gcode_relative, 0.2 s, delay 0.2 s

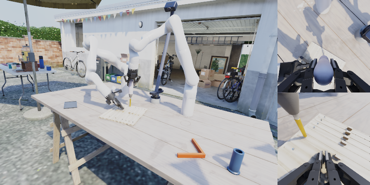R 379 -78 36, -49 52 -70, 67 74 8, 6. L 285 -71 208, -23 -27 -94, -74 67 -1, 36. Camera 1170 656 466, -78 -57 -27, -60 80 6

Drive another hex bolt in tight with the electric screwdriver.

T1 G91 G1 X0.0 Y0.0 Z0.0 A0.0 B0.0 C0.0 S8.2
T2 G91 G1 X0.0 Y0.0 Z0.0 A0.0 B0.0 C0.0 S0.0
